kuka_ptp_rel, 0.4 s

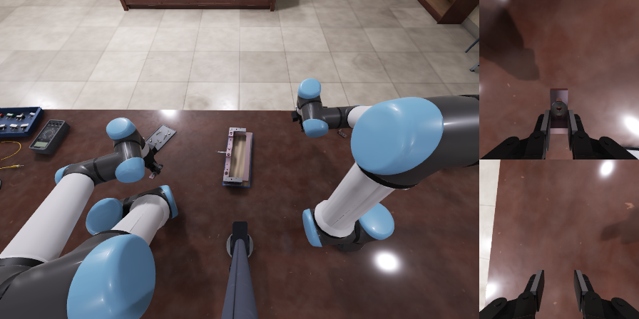R joints 6 8 128 147 103 -92, 529 -294 97, 22 -21 -95, -97 -13 -20, 37. L joints -21 -35 155 120 90 -46, 295 368 79, 1 0 -100, 42 91 0, 19. Camera -94 1 847, 50 0 -87, 1 -100 0

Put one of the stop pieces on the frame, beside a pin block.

R: PTP_REL {A1 -14.17, A2 -0.99, A3 -2.69, A4 -8.32, A5 -5.67, A6 10.04}
L: PTP_REL {A1 24.41, A2 7.99, A3 -3.83, A4 4.40, A5 0.36, A6 5.93}
L: GRIP(0.0)
